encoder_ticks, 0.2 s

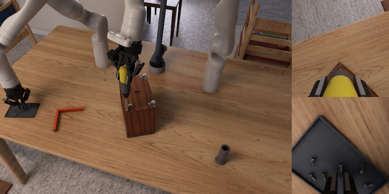R joints -13 47 19 89 -20 47 -79, 540 -549 44, 0 0 -100, -87 50 0, 8. L joints 15 25 -36 70 23 74 150, 520 19 375, 28 -11 -95, -34 -94 1, 37. Camera 1150 309 967, -67 -22 -71, -32 95 1
1898,2587,2268,3064,1824,2578,1144,8,2218,2328,1638,2847,2309,2887,3751,37

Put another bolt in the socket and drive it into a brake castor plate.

1895,2599,2265,3068,1818,2563,1144,9,2219,2330,1639,2850,2310,2886,3751,25
